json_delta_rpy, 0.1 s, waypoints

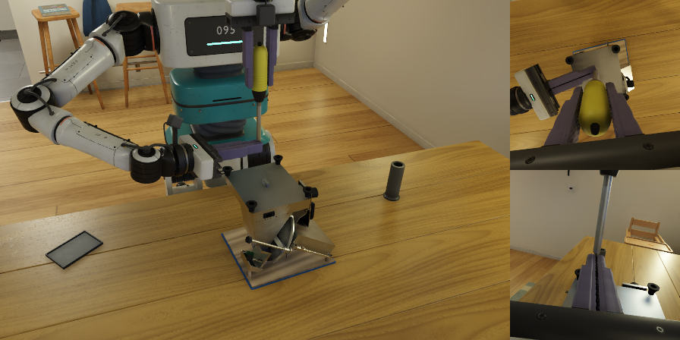R 399 3 269, -22 97 -11, 97 22 0, 1. L 395 11 427, 1 0 -100, -1 100 0, 34. Base. Camera 1229 -258 753, -81 25 -53, 30 96 0

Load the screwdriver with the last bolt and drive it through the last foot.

{"right": {"position": {"x": 0.0, "y": 0.2, "z": 4.3}, "rotation": {"roll": 0.7, "pitch": 0.1, "yaw": 0.1}, "grip": 0.00}, "left": {"position": {"x": -0.8, "y": 0.6, "z": -6.8}, "rotation": {"roll": 0.4, "pitch": 0.1, "yaw": 0.2}, "grip": 0.19}, "base": {"forward": -0.1, "left": 0.1, "turn_left": 0.0}}
